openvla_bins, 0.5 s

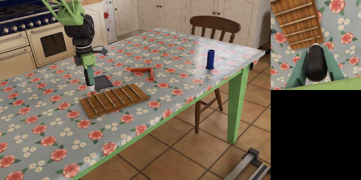R -192 -35 1031, 8 86 50, 44 42 -79, 36. Base. Camera 633, -7 -86 -50

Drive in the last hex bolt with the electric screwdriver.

126 130 130 128 128 128 0 128 128 128
